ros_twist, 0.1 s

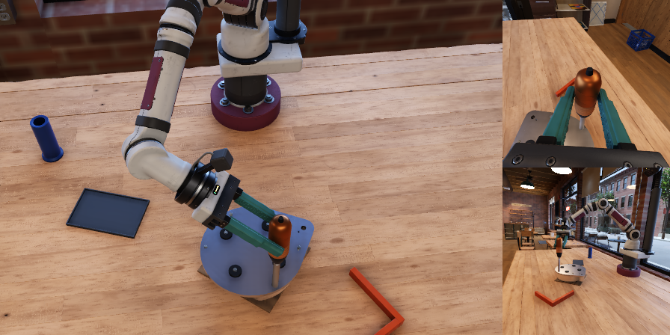R 522 -8 217, 37 79 -49, 91 -42 1, 35. Camera 985 -111 954, -64 8 -77, 12 99 0

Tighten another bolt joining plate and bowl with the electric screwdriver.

twist: {linear: {x: 0.000, y: 0.000, z: 0.000}, angular: {x: 0.00, y: 0.00, z: 0.00}}
gripper: {position: 0.025}
